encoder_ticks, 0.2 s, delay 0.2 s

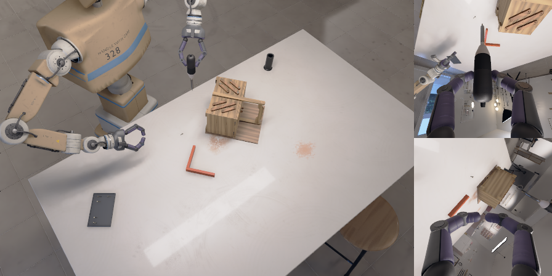R joints 29 79 -74 119 3 13 25, 351 -225 909, 49 79 -37, -19 51 84, 7, tips 0 -12 130, 0 11 130. L joints 116 31 -85 108 -61 14 25, 420 49 1147, 26 -57 -78, 90 43 -2, 28, tips 0 22 145, 0 -23 146. Torso joints 507. Base. Camera 996 -780 2135, -28 47 -84, 85 52 0
2380,2943,1208,3403,2080,2197,2335,7,0,-12,130,0,11,130,3369,2406,1080,3278,1356,2207,2337,28,0,22,145,0,-23,146,507,0,0,2048

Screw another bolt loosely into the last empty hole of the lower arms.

2450,3038,1268,3364,1843,2198,2742,7,0,-12,130,0,11,131,3386,2440,1045,3218,1350,2232,2288,13,0,-5,133,0,18,123,507,0,0,2048
